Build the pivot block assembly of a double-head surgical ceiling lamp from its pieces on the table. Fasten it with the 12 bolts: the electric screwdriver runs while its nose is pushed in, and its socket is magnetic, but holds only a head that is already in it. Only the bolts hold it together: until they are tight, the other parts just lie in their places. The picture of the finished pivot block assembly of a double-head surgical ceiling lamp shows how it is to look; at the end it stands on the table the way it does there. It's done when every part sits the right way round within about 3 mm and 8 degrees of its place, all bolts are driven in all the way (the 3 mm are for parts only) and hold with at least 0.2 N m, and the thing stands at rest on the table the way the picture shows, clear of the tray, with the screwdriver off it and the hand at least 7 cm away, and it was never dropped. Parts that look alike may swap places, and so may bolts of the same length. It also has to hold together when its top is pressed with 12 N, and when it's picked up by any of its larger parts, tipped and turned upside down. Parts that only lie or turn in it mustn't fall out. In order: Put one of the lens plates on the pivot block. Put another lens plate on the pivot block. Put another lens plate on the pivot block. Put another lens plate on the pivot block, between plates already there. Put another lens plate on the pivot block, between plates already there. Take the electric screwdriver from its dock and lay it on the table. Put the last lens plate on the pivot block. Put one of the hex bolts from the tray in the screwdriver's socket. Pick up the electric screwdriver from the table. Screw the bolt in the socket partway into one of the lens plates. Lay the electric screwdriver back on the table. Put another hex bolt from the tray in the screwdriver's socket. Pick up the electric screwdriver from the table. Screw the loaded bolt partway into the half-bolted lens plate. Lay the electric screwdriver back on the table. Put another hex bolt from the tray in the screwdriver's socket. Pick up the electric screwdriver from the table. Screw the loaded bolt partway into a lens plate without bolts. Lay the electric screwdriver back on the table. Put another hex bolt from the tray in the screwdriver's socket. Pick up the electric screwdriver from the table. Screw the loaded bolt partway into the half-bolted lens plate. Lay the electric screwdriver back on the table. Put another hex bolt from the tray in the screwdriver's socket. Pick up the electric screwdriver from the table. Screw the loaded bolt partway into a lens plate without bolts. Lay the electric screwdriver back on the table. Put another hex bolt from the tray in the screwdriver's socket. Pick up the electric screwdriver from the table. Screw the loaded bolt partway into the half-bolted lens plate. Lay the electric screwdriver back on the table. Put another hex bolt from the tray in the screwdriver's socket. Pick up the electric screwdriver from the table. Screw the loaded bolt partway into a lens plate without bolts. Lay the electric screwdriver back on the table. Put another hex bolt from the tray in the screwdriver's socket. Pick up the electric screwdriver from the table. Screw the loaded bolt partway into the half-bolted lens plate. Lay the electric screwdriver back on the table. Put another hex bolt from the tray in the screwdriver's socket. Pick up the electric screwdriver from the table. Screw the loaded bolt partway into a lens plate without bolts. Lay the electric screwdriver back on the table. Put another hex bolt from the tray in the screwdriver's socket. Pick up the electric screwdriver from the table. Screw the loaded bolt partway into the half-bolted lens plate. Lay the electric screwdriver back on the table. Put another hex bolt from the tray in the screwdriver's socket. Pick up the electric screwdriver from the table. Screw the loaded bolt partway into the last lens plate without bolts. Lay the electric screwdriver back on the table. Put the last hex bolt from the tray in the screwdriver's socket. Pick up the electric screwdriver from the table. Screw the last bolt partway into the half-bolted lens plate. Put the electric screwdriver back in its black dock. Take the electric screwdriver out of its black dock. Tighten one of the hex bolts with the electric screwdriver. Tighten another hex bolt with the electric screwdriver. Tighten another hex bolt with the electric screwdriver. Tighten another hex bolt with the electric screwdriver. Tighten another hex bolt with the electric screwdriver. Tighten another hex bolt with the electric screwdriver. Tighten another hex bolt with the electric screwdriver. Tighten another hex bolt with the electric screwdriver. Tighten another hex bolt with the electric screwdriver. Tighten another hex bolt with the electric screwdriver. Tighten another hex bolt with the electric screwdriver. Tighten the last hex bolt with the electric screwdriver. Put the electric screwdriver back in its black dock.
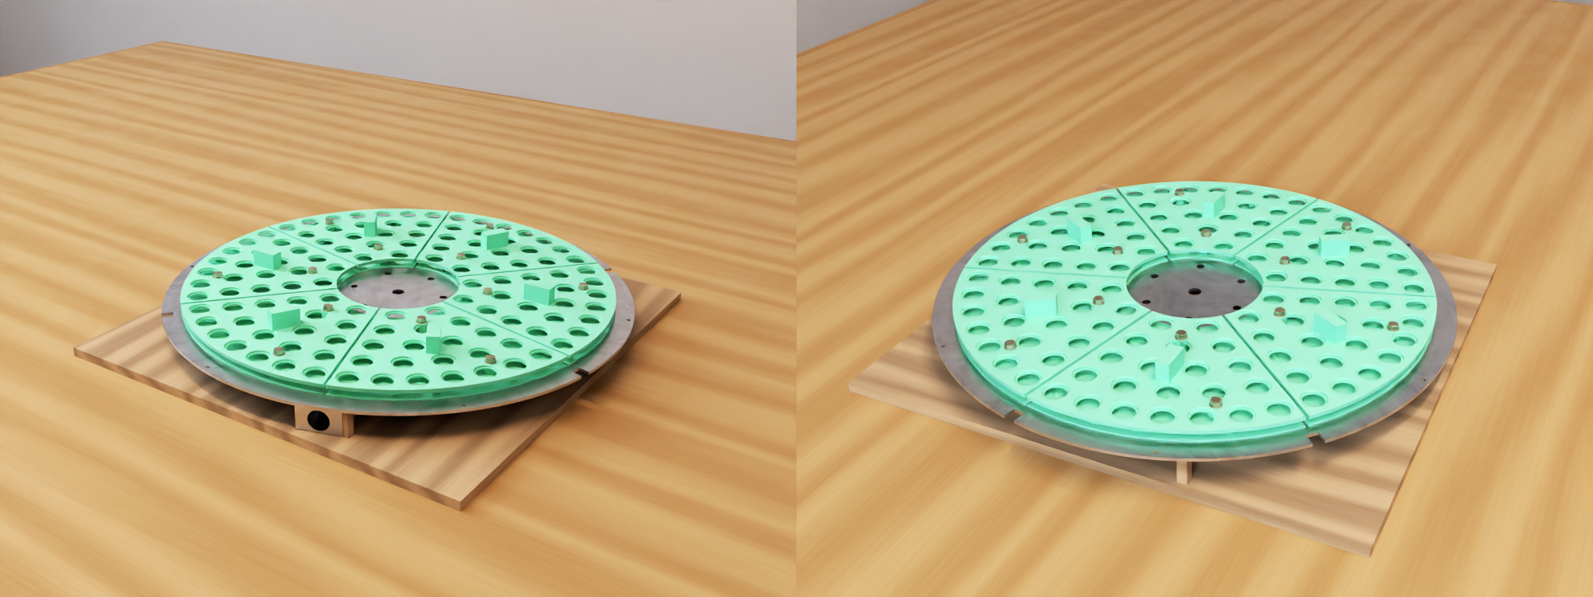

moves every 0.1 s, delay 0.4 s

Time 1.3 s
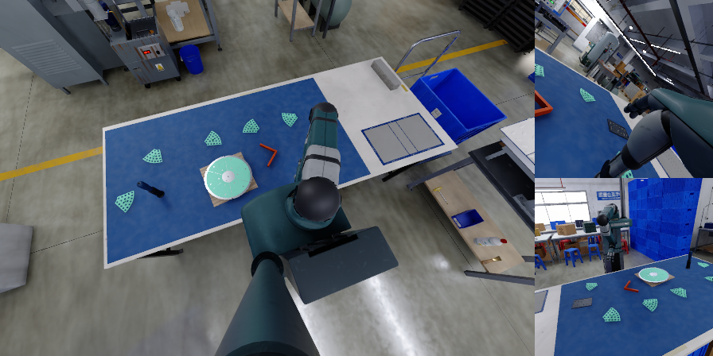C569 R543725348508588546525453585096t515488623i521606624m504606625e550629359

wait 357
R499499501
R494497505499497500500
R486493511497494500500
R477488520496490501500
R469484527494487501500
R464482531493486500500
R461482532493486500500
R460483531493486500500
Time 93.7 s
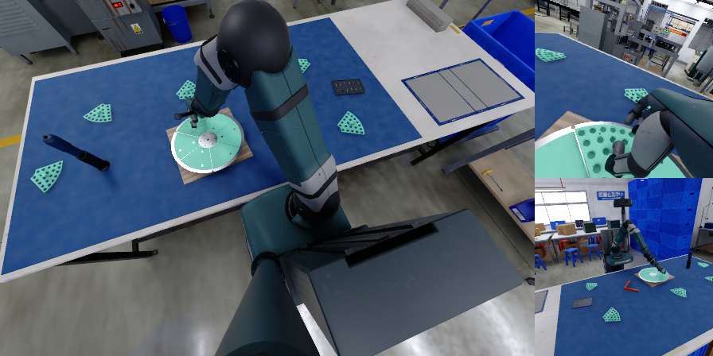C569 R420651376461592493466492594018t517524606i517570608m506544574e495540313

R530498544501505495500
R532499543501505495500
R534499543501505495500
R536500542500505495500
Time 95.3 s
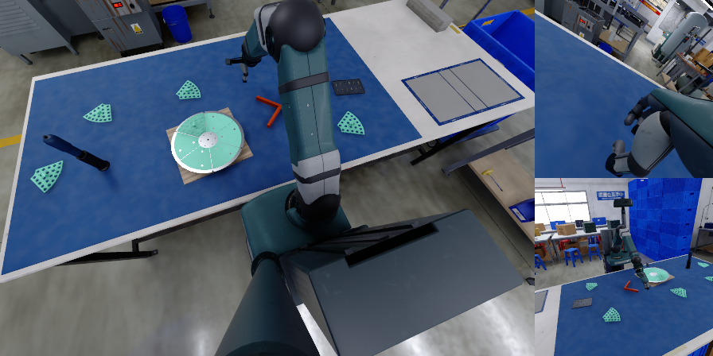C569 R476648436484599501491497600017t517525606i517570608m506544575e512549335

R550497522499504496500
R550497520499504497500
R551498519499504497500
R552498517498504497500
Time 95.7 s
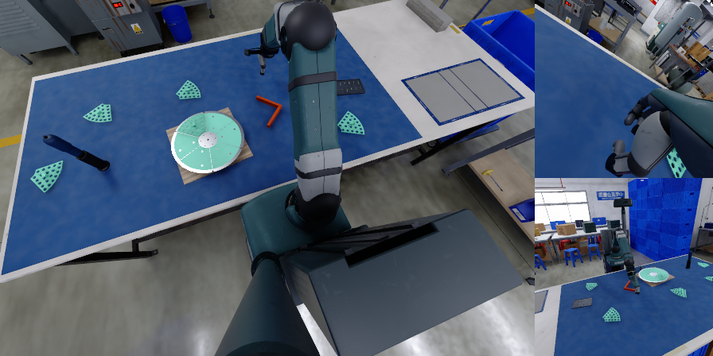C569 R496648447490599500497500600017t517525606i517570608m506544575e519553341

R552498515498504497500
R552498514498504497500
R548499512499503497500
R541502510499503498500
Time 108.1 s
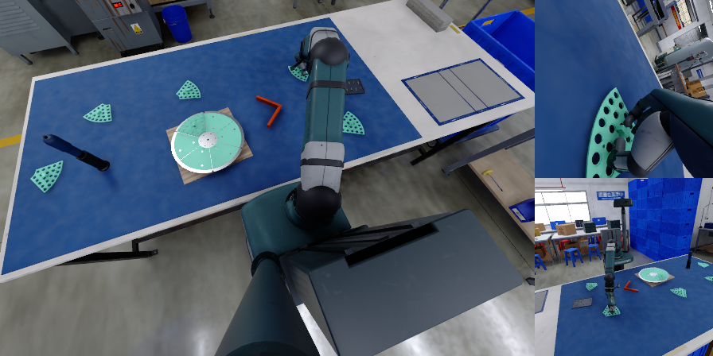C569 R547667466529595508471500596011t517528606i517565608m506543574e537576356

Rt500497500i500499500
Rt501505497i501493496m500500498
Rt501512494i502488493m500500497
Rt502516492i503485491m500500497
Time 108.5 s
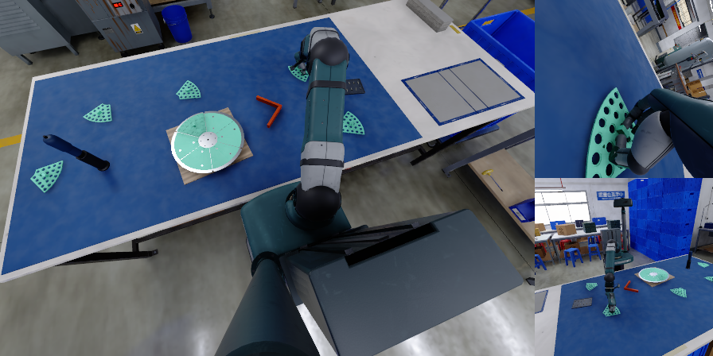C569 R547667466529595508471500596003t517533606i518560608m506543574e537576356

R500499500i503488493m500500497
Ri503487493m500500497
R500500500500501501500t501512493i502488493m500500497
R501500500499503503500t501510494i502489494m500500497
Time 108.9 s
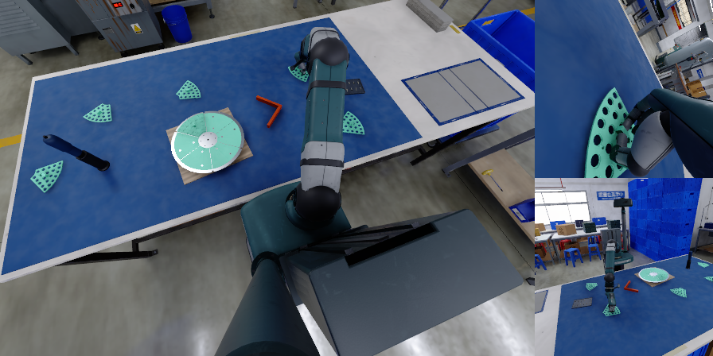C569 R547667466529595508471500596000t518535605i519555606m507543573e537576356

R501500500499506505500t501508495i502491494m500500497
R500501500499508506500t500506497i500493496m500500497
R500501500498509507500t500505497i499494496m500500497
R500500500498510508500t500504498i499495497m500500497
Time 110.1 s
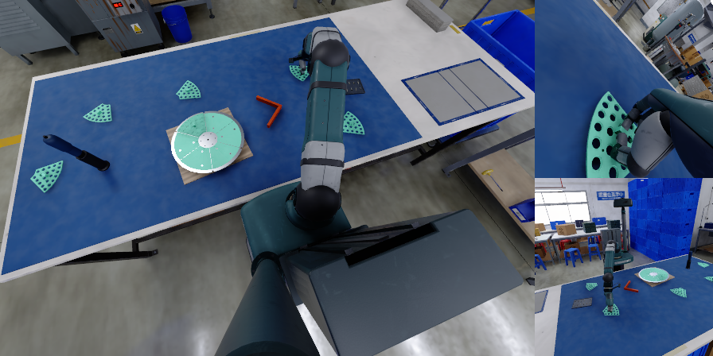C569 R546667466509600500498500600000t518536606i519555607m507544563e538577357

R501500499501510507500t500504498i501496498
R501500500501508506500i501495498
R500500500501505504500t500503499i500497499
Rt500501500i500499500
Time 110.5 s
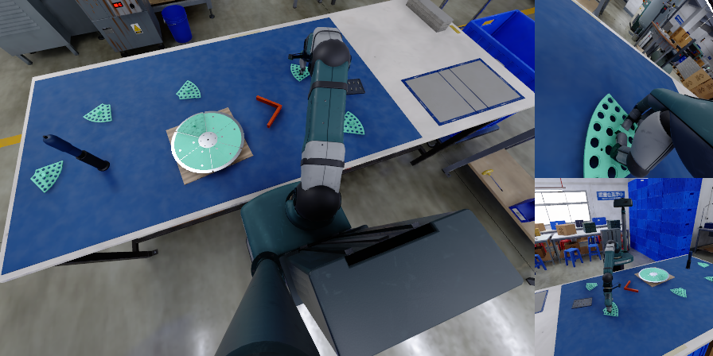C569 R546667466498600500513500599000t518535606i519555607m507545562e538577357

R500500499500501501500t501499500i500501500
Rt501496500i500504499
Rt501496501
Rt500497500
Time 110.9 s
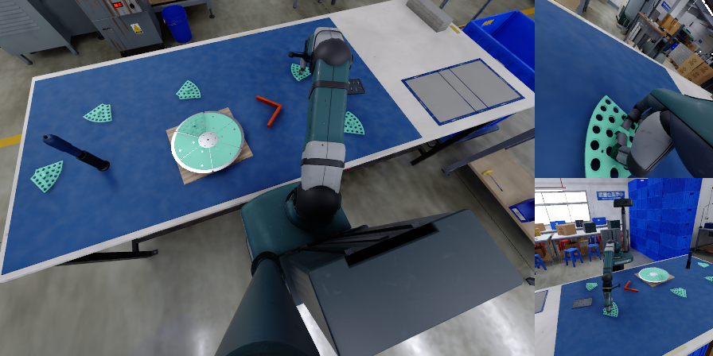C569 R546667466490599503525500597000t518535606i519555607m507545562e539576356

Rt499501500i499503501m500499503
Rt499501500m500498507
Rm500499508
Ri500501500m500499507
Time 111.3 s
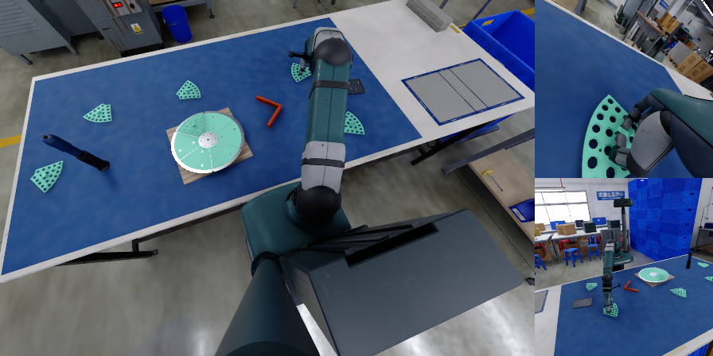C569 R546667466489599503526500597004t519532606i519558607m507545562e539576356

Rm500500502
Rm500500502
Rm500500502
hold
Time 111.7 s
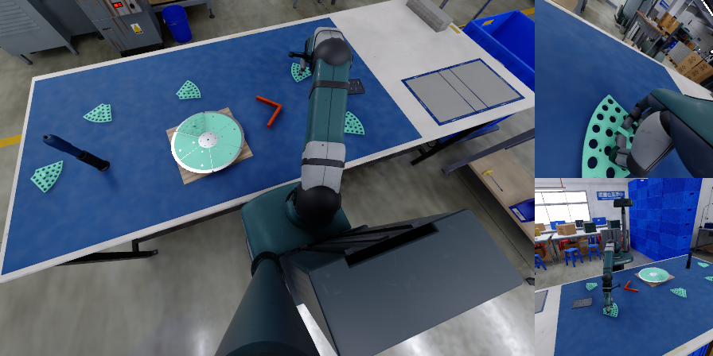C569 R546667466489599503526500597004t518533606i518560608m507543568e539576356

Rm500500502
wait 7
R499500499
Rt500501500
R499500499t500503499i500497499
Rt501507497i501494497m500500497
Rt501510495i502491496
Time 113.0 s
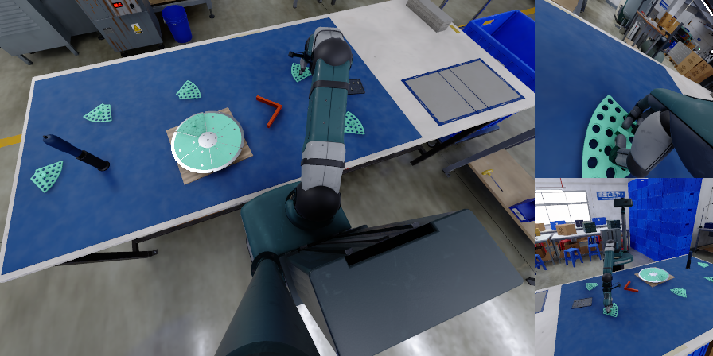C569 R546667466489599503526500597005t518532606i518561608m507543574e539576356

Rt501514492i502488493m500500497
Rt501513493i502489494m500500497
Ri502488493m500500497
Rt501513493m500500497
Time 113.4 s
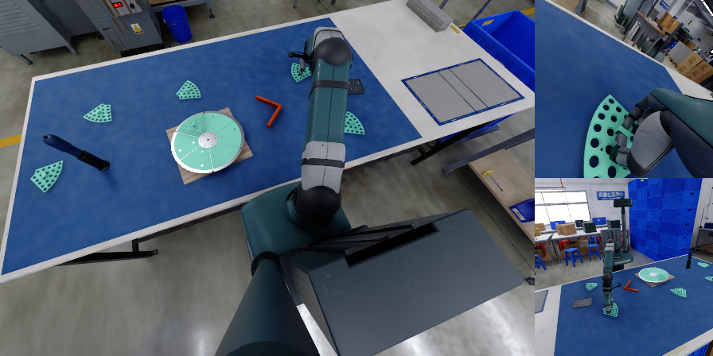C569 R545667465489599503525500597001t518535606i518559607m507543573e539576356

Ri502487492m500500497
Ri498488493m500500497
Rt502511494i497489494m500500497
Rt503510494i501489494m500500497
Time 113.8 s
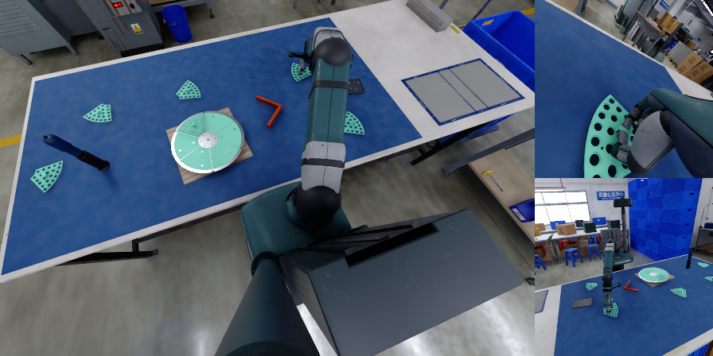C569 R545667465489599503525500597000t518538605i520557606m507543569e539576356

Rt504509495i502491495m500501498
R500501500t503508496
R500500500t503507496i502493496m500501499
R500496500t502507497i501494497m500501499
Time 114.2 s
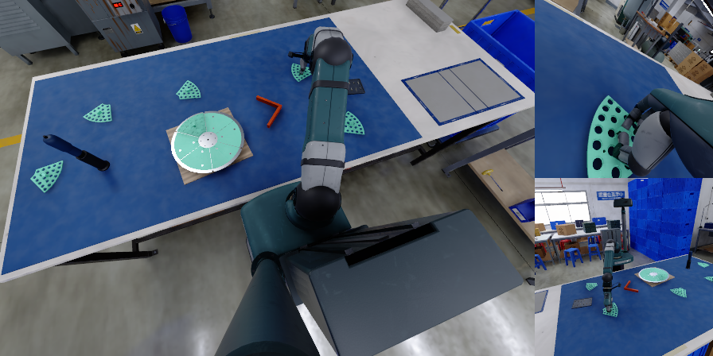C569 R545667465489599503525500597000t516538605i519557607m507543565e539576356

R500491500t502506497
R500488500
R500490500
R500494501t501507497
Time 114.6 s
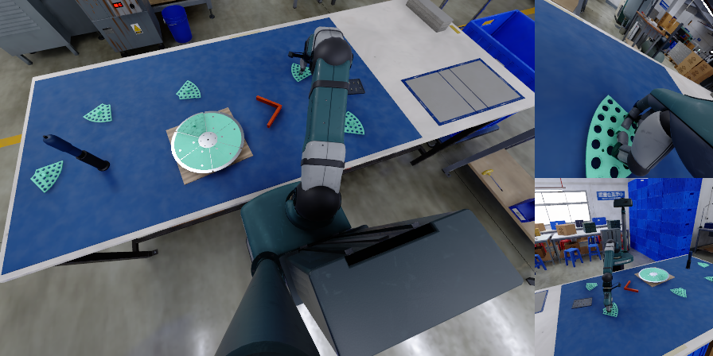C569 R545667465489599503525500597000t517538605i520557607m507544563e539576356

hold
R500500500t501506497
hold
hold
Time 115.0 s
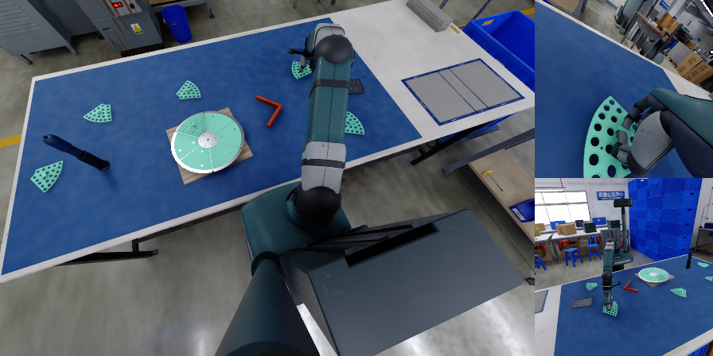C569 R545663465489599503525500597000t518538606i519556607m507545563e539574355

Rt501505498
hold
hold
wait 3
Ri500495498
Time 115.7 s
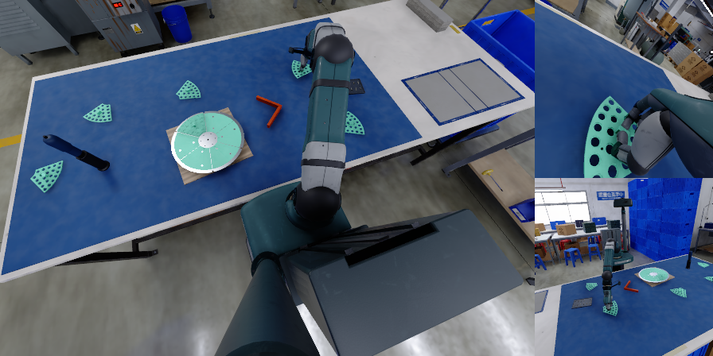C569 R545663465489599503525500597000t518538606i519556607m507545563e538573355

hold
R500495500t501504498
R500486500
R495475498500499500500i501496498
R485465495500497500500
R472465491500495500500t501503499
R460475486500493499500
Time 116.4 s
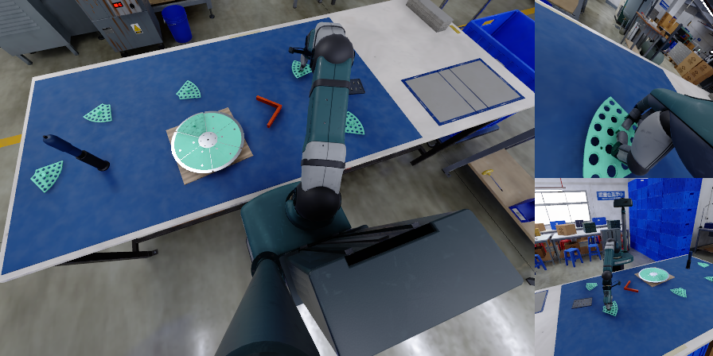C569 R545662465489599503525500597000t518538606i519556607m507545563e538573355

R452486481500492499500
R449491479500491499500
R448493478500491500500i500497498
R447495477500491500500
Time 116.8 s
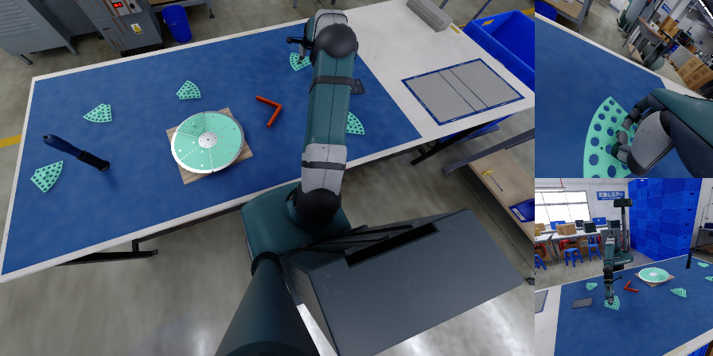C569 R539650463489599503522500598000t518538606i519556607m507545563e536565351

R446496474500490500500
R446496472500490500500
R447496470500490500500t501504498i501496498
R449497468500490500500
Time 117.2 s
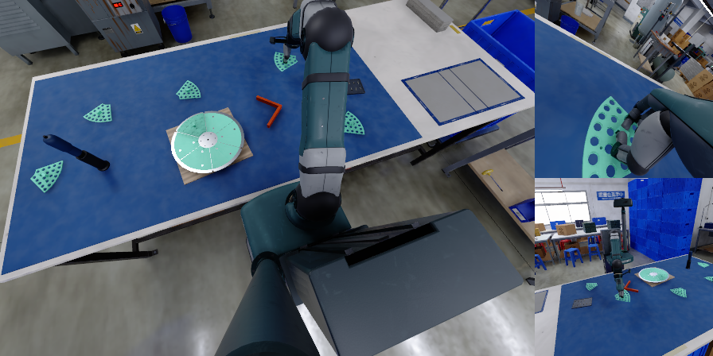C569 R519645455490600502510499600000t518537606i519556607m507545563e528556345

R451498467500490500500
R452498465500490500500
R454498463500490499500
R455498462500490499500
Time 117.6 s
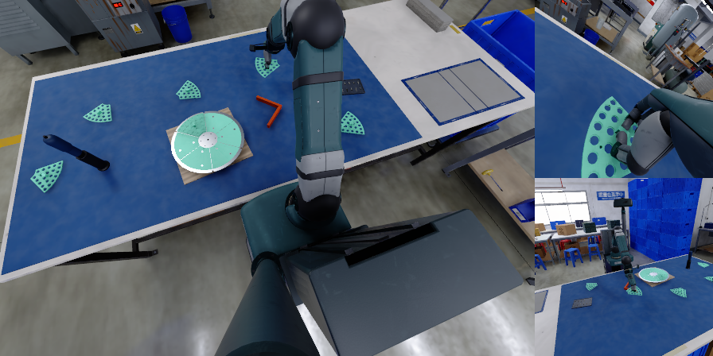C569 R497643444491600501495498600000t518537606i519556607m507545563e520549338

R456498460500490500500
R458498458500489500500
R460498456500489499500
R461498456500489500500
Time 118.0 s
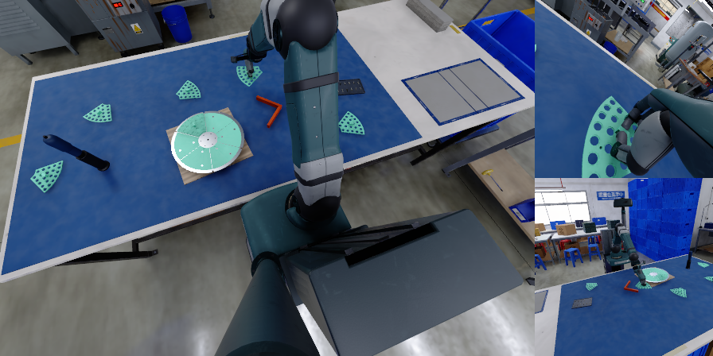C569 R478643430492600501481497598000t519538606i519556607m507545563e514544330

R462498455500489500500
R465499452500489500500
R468500449500489500500
R471501448500489500500
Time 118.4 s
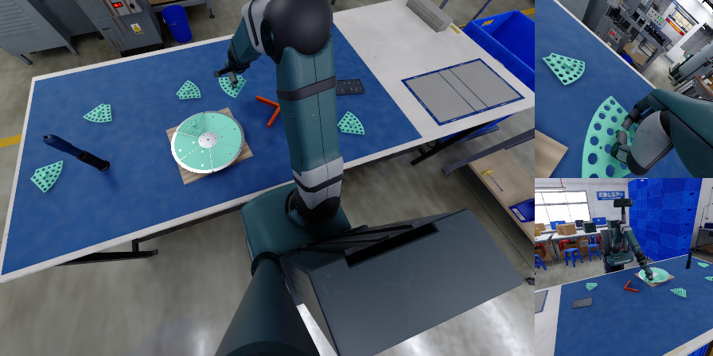C569 R461642413492600500466497594000t519538606i519556607m507545563e510539322

R473502448500488500500
R476502446500488500500
R478503445500488500500
R479504444500488500500
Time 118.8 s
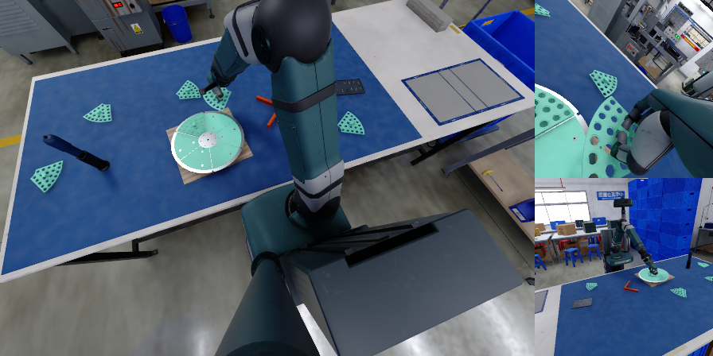C569 R447641394493600500451496587000t519538606i519556607m507545563e507535313

R481506444500488500500
R485507443500487500500
R489508446501488500500
R491509452500489500500
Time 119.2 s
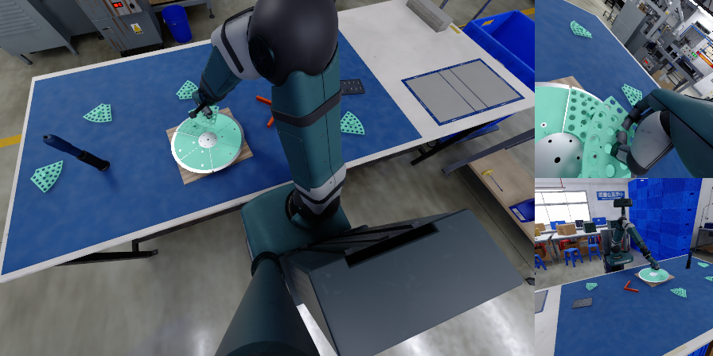C569 R438642372493600500437496578000t519538606i519556607m507545563e507532304

R492511461500491500500
R494515471500494500500
R497518481499496500500
R498519488
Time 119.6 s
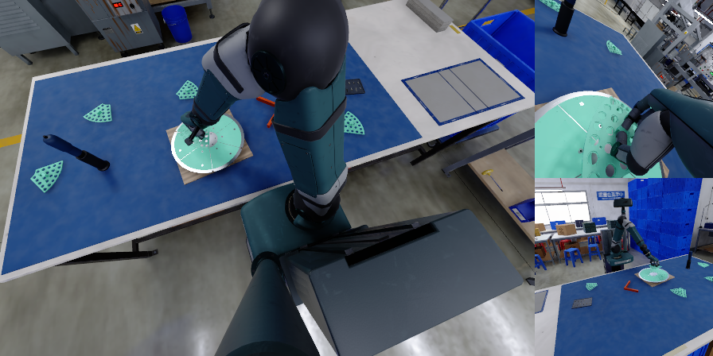C569 R432645350494600501424495565000t519538606i519556607m507545563e507530297

R499518494
R499516497
R499512498
hold
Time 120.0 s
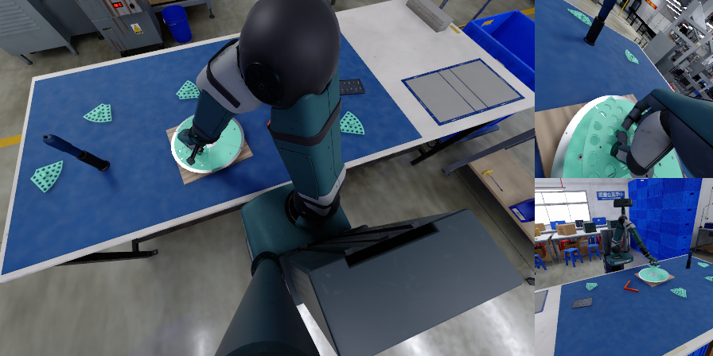C569 R430651338494600500418495557000t519538606i519556607m507545563e504530295

hold
hold
hold
hold
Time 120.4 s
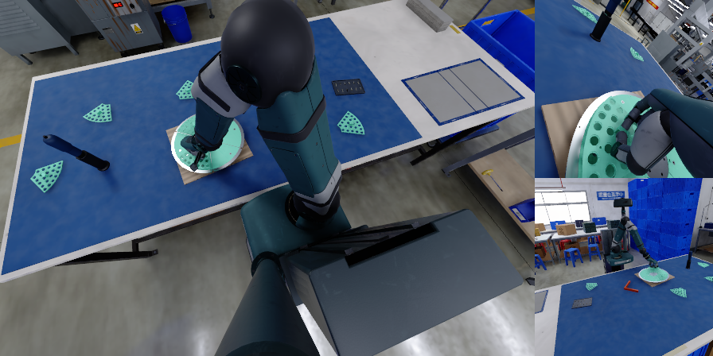C569 R430658336494600500418495557000t519538606i519556607m507545563e499533298

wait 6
R500501501501499499500
R500503501501497498500
R499503502501497497500
R499503502501498497500
R500504501500499498500
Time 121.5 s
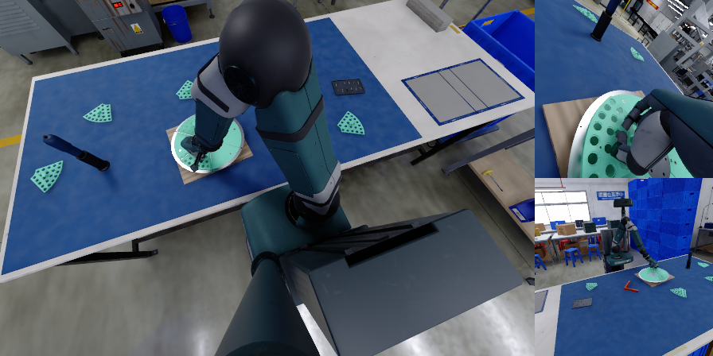C569 R429658336494600500418495557000t519538606i519556607m507545563e499533298

R500504500
hold
R500501500
hold
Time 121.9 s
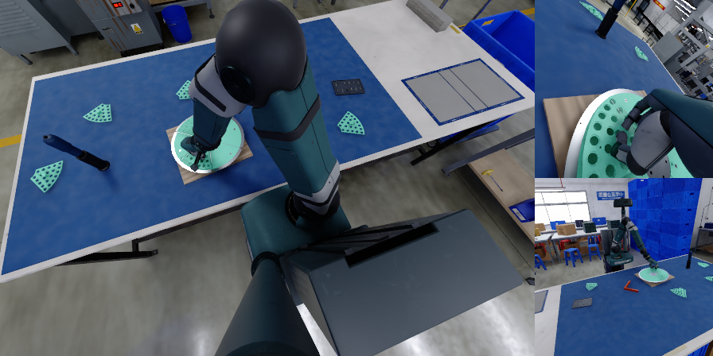C569 R429659337498600501416498554000t519538606i519556607m507545563e498533299

hold
hold
hold
R500501500
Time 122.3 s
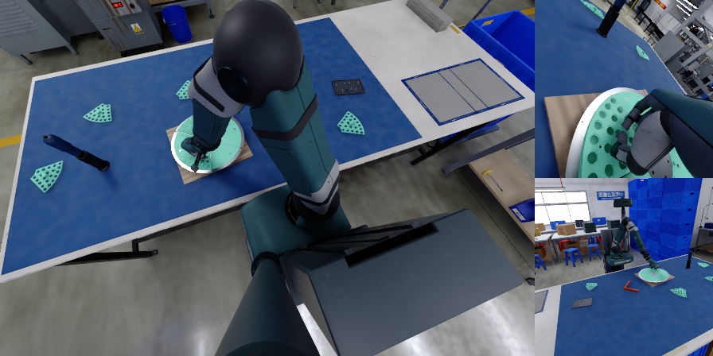C569 R429660337498600501416498554000t519537606i519556607m507545563e497534299

hold
R500502500
R501502500i501495497
R500500500
Rt500505498
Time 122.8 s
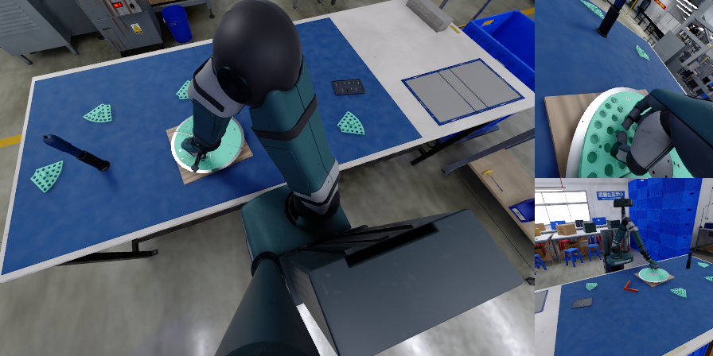C569 R429661337498600501416498554000t519537606i519556607m507545563e497534299

hold
hold
hold
hold
hold
